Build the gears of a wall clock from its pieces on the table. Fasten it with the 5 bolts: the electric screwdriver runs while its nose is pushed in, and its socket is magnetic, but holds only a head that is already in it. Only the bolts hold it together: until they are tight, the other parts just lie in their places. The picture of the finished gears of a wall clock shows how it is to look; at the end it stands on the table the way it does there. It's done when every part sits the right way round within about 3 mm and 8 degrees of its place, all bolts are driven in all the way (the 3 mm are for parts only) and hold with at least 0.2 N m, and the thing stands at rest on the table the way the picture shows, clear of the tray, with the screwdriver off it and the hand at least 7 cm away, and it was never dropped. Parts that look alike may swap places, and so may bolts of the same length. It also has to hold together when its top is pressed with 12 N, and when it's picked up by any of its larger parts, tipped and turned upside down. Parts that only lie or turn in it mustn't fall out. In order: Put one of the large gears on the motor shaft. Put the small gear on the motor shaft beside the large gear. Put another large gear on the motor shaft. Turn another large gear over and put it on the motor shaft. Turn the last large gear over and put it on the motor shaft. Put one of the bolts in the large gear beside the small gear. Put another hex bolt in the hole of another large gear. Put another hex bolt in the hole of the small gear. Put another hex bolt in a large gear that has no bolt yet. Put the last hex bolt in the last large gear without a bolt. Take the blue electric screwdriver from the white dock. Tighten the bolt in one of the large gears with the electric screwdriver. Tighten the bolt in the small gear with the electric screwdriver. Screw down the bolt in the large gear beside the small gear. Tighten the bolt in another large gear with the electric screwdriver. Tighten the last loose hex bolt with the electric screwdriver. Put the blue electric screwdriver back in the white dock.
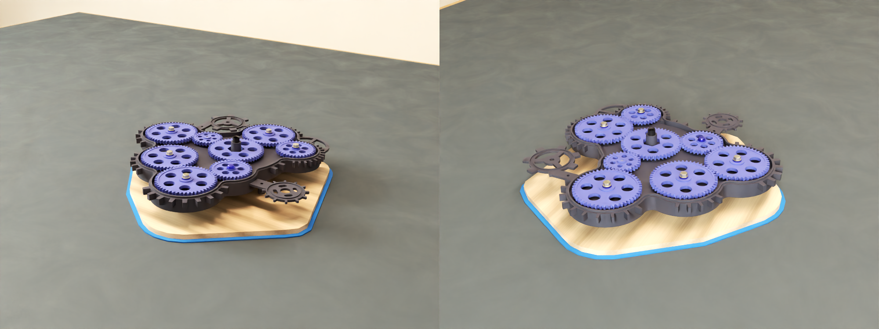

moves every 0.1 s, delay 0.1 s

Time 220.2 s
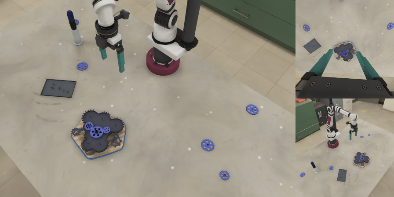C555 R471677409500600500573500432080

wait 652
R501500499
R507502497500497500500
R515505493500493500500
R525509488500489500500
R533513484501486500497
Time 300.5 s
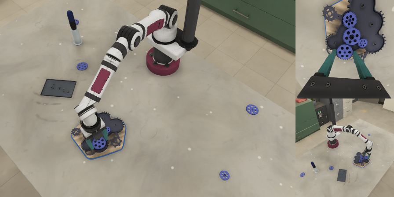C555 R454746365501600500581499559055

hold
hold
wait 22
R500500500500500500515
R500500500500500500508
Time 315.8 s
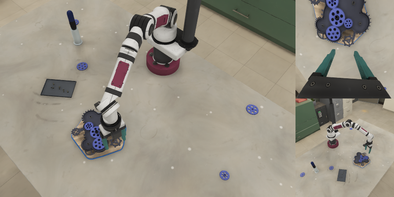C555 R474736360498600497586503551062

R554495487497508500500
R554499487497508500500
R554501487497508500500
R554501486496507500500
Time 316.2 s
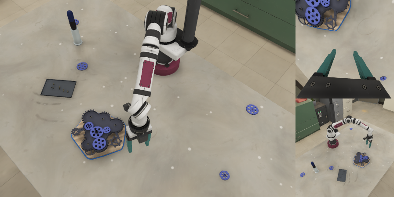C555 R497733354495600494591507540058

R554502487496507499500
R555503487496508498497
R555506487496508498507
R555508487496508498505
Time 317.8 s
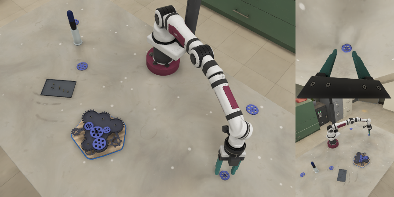C555 R576750335499597478600501501050

R500501499500500499500
hold
hold
hold
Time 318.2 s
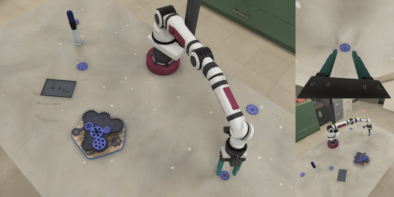C555 R577750335500597477600500501050

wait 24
R500504499
R500508499
R500510499
R501510499
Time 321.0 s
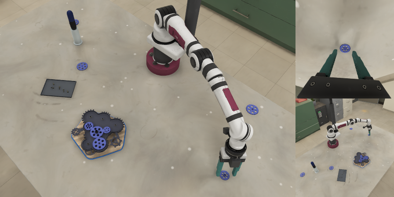C555 R577752335500597477600500501050

R501509499
R500507499499500500496
hold
R500501500
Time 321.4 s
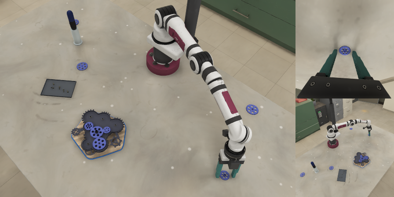C555 R577755334500597477600500501050

R500500500500500500496
hold
R500500500500500500496
hold
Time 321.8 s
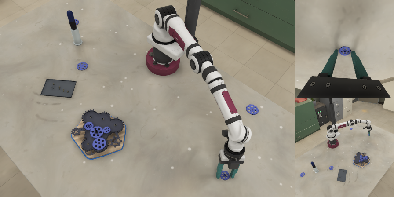C555 R577755334500597477600500501043

R500500500500500500496
hold
hold
hold
R500500500500500500506
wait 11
R499494500
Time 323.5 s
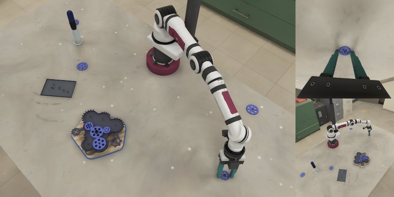C555 R577755334500597477600500501038

R497486500
R485480502502497501500
R470477505503494502500
R457477509504491503500
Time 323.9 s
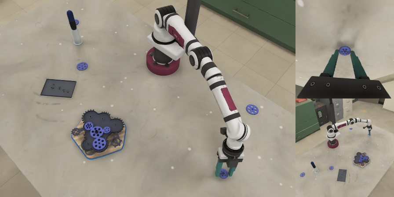C555 R573750335500597478600501504038

R449479512504490503500
R445482513505489503500
R444484512505488503500
R444485512505488502500
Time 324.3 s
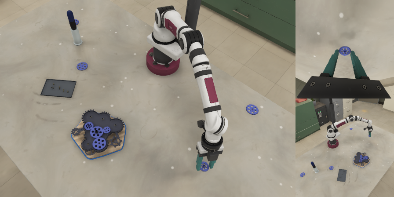C555 R553741339500598482598503518038

R443486513505488501500
R443489513504488501500
R443492513504488501500
R444494514503488500500
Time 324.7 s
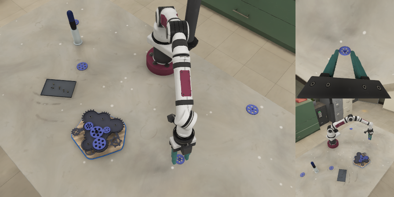C555 R530736344502599487594503535038

R443495514503487499500
R442496513502487499500
R442496512502487499500
R442498512501487499500
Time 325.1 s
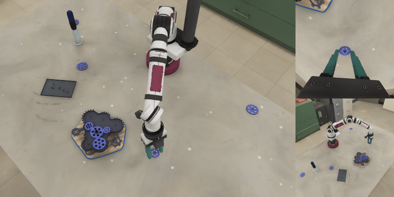C555 R507734349506599491586500551038

R442499513500487498500
R442501514500488498500
R443503515499488498500
R444504514498487498500
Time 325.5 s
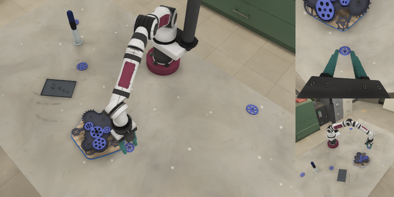C555 R483734355511599492575497566038

R445505512498487498500
R445508512497488498500
R446511512496488498500
R450512512496489498500
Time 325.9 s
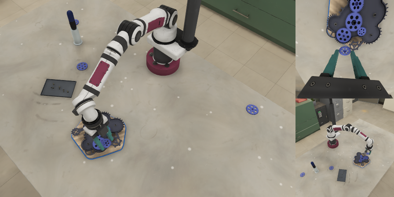C555 R461736361517598491562497578038

R454513511496490498500
R466515507497493499500
R481517503498496500500
R492513500
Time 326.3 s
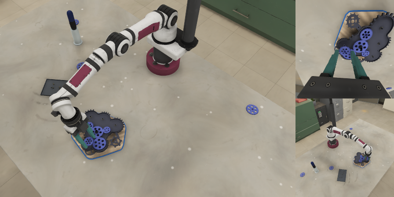C555 R445742365521597489551499586038

hold
hold
hold
hold
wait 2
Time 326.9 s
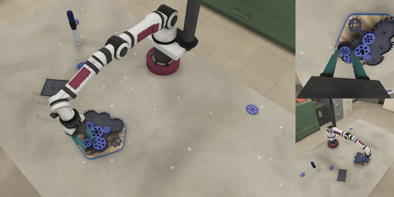C555 R443744365520597488551500586038

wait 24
R500501500
R500503501
R501504501
R501503501
R500502500
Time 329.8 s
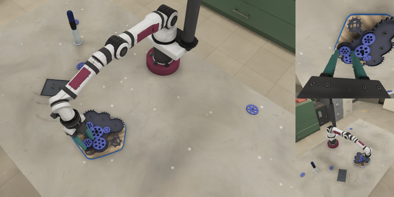C555 R443745365520597488551500586038

R500502500
hold
R501501500
hold
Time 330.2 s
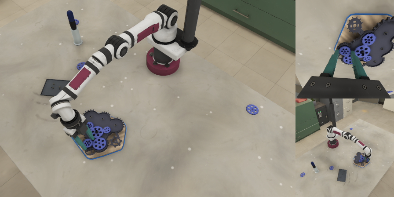C555 R443746365520597488551500586038

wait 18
R500501500
hold
hold
hold
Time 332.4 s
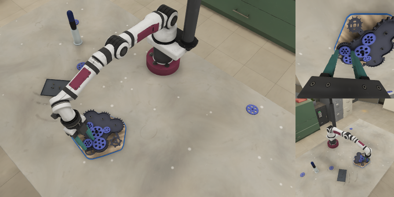C555 R444746365520597488551500586038

R500501500500500500514
R500501500500500500508
hold
R500500500500500500496
hold
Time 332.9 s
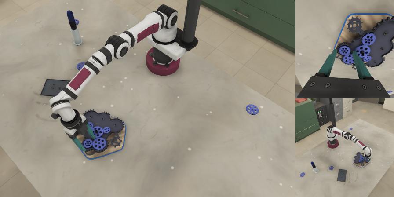C555 R444746365521597488551499586047

hold
hold
R500496499
R500493499
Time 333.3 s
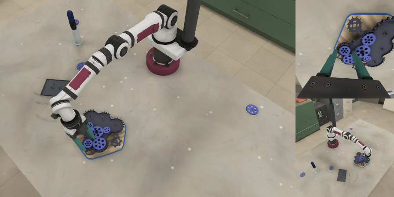C555 R444746365521597488551499586048

R500491500
R500493501500500500503
R500496501
hold
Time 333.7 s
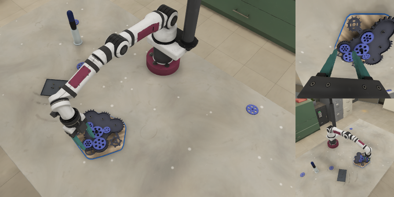C555 R444743365520597488551500586051

R500499500500500500496
hold
hold
hold
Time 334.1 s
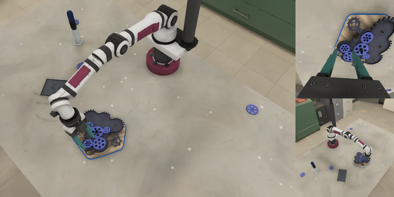C555 R444743365520597488551500586047

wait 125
R501499499
R504493499500499500500
R511488498500497501500
R527487496501492501500
R541489494501488502505
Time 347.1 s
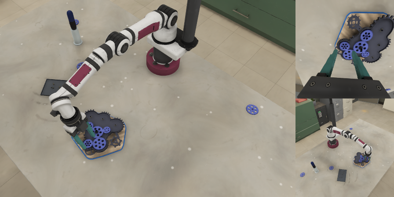C555 R446740364520597489549500587047

R551491494501485502500
R556492495501483502503
R558493496501483502500
R557495498501483501500
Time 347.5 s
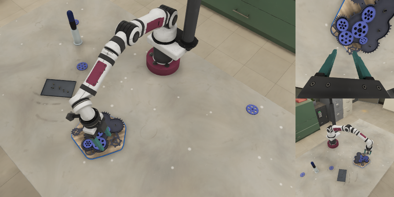C555 R465736362518598493531500595052

R557496500500483501500
R557496501500483501500
R556496501500483502500
R556496502500483502503
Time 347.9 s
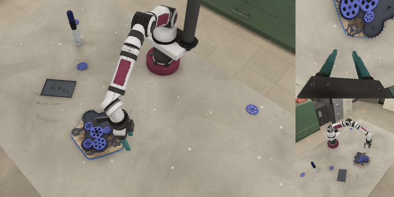C555 R488735362516599498508501600050

R557497505500483501500
R558498508500483501504
R557498509500483501500
R556499509500483501500
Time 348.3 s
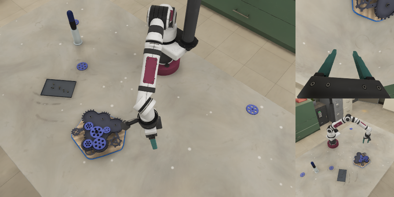C555 R511733364513599501484501599054

R556501510500483501500
R557503511500483501503
R557503513500482501500
R558504515500482501500
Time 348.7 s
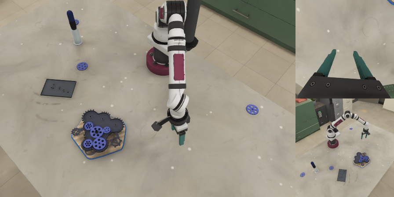C555 R534734368509600503461501592057

R557505516499483500500
R556506518499483500500
R554506521499482500500
R552507523499482500503
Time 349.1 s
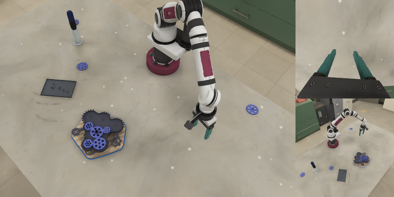C555 R557735375506600504440501580057

R552508524499483500500
R553508525499482500500
R553510527499482500500
R552512528499482500503
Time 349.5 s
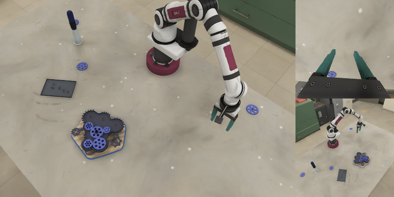C555 R576738383504600503424501565060

R551513528499482500500
R549513529499482500500
R547513530499482500500
R544513530499482499500
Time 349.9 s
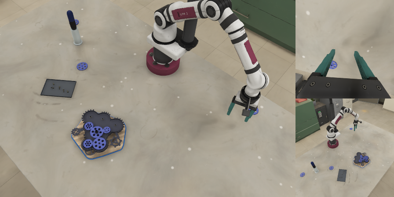C555 R599743396501600502408500540063

R541513529499483499500
R536513527499485499505
R528510521500488499500
R519507514500492499500
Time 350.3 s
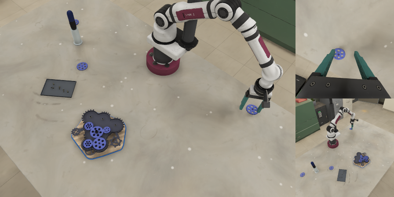C555 R615749408500600500402500518068

R509504506500496499497
R504502502
hold
hold
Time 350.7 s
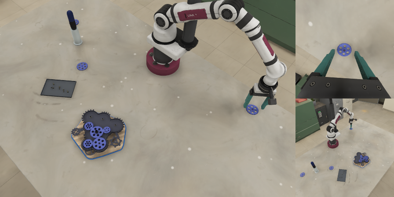C555 R620751412501600500401501510065

hold
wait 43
R500504500
R500508500
R500509500
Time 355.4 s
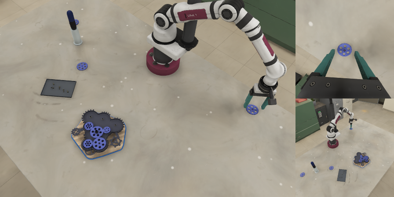C555 R620751412501600500401501510065

R501508500
R501508500
R501507501500500500496
hold
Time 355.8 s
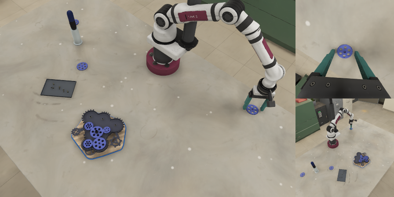C555 R621755412501600500401501510065

R500501500500500500496
R499500500500500500496
hold
R500500500500500500496
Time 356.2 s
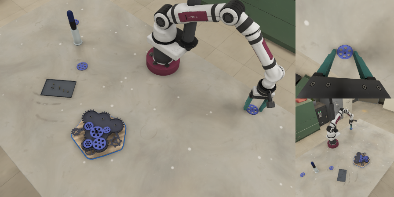C555 R621756412501600501401501510057

hold
R500500500500500500496
hold
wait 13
R500498500
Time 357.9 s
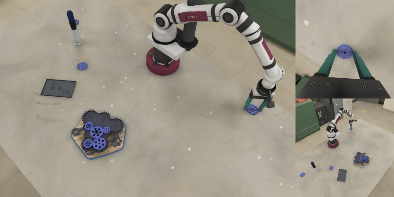C555 R621756412501600501401501510055

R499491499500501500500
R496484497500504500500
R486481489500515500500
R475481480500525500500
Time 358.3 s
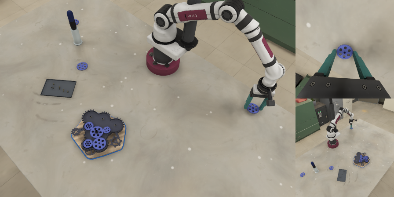C555 R620752412501600500401501512055

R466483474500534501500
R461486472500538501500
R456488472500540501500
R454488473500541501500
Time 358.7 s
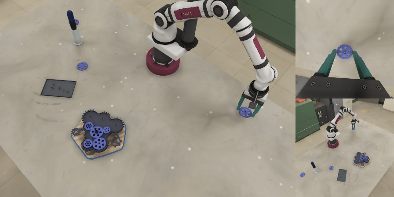C555 R606745401502600500419502559055

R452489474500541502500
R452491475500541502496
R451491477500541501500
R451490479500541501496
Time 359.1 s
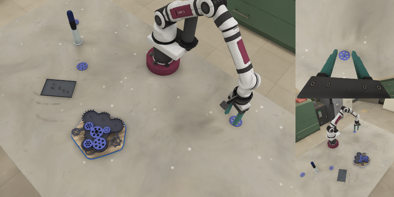C555 R589741391502600500458501591047

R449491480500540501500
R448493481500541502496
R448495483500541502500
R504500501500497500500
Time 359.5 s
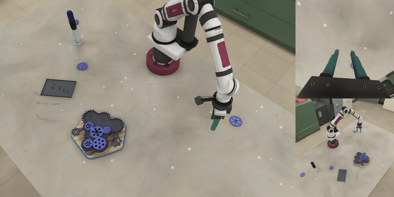C555 R569737383502600499515501599039

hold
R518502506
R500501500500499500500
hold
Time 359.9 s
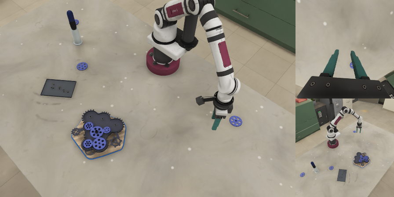C555 R570737383502600499512501599039

R500500500
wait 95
R504501502500499500503
R510502504500497500500
R519504509500494500510
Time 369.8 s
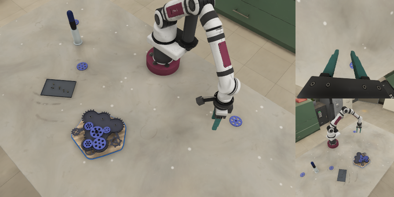C555 R570737383502600499512500599039

R529507514500491500500
R537512518500488500508
R542516520500486500500
R541519519500487500506
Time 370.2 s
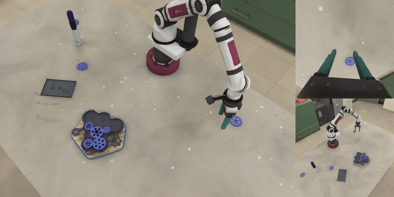C555 R581740389501600499499501600057

R537520517500488499500
R529518513500491499503
R521514509500493499500
R512509506
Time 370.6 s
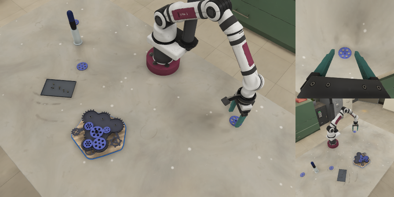C555 R595747395500600500484500599066

R506503502500498499500
hold
R500500500
hold
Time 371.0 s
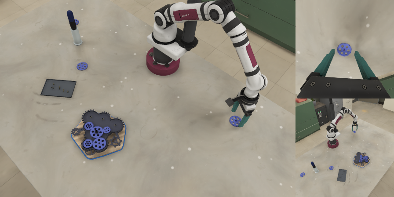C555 R599750397501600500479501598066

hold
hold
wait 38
R501503500
R501507499500501500500
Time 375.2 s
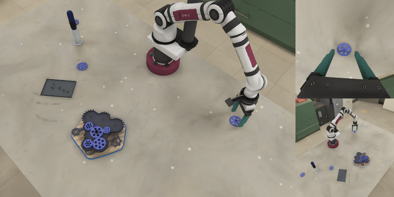C555 R599750397501600500479501598066

R501510499
R501510498
R501509499
R500507499499500500496
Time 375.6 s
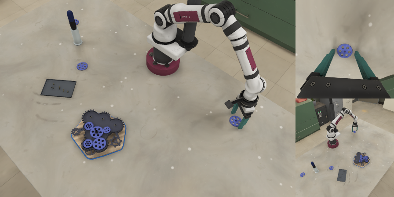C555 R600754397501600500480501598066

R500504500
R500502500500500500500
R500501500500500500496
hold
